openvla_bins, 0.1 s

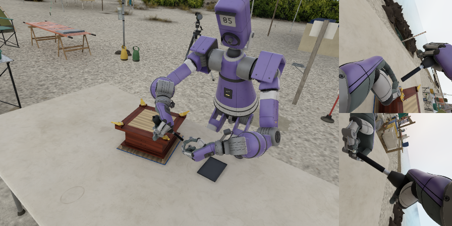R -56 100 853, -53 84 -6, 57 31 -76, 0, tips 12 51 117, 20 32 117, 7 40 72, -10 38 69. L 60 126 951, -73 -36 58, 62 -71 34, 0, tips 18 -38 106, 19 -51 108, 7 -44 68, -10 -41 61. Base. Camera 763, 7 -87 -49

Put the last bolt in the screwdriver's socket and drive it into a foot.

128 128 128 128 128 128 0 128 128 128 128 128 128 128 128 128 128 128 128 128 126 127 128 128 128 0 128 128 128 128 128 128 128 128 128 128 128 128 128 128 128
